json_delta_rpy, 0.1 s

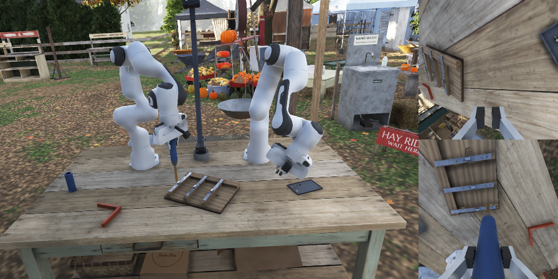R 426 -113 283, 0 0 -100, 82 -58 0, 32. L 474 384 133, -19 -49 -85, 27 81 -53, 9. Camera 1645 69 798, -93 -1 -38, 1 100 -5

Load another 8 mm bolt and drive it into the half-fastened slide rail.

{"right": {"position": {"x": 0.7, "y": -7.9, "z": -7.4}, "grip": 0.00}, "left": {"position": {"x": -3.4, "y": 4.3, "z": -2.8}, "rotation": {"roll": 0.5, "pitch": -3.4, "yaw": -5.7}}}
